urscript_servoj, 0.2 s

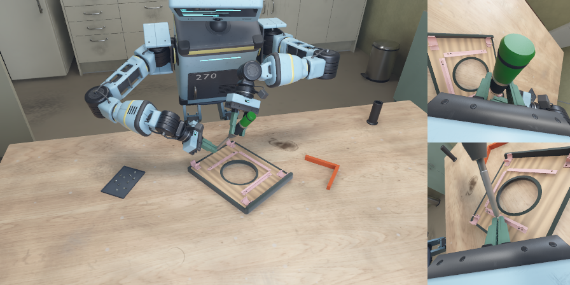R joints 98 49 -75 107 108 -53 157, 495 -91 92, -1 76 -65, 92 -25 -30, 2. L joints 126 22 -86 108 -118 72 -76, 558 -19 203, 54 -31 -78, 10 -90 43, 31. Torso joints 345. Base. Camera 1480 -264 876, -79 14 -60, 18 98 -1
servoj([1.7067, 0.8566, -1.3068, 1.8617, 1.8769, -0.9251, 2.7417]) # right
rq_move(251) # right
servoj([2.1937, 0.3868, -1.5093, 1.8843, -2.0560, 1.2642, -1.3339]) # left
rq_move(183) # left
set_torso([0.345])
set_base([0.000, 0.000, 0.0000])

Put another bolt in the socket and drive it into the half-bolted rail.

servoj([1.7064, 0.8569, -1.3056, 1.8628, 1.8775, -0.9221, 2.7418]) # right
rq_move(254) # right
servoj([2.1492, 0.4611, -1.4968, 1.9366, -2.1026, 1.1192, -1.4465]) # left
rq_move(255) # left
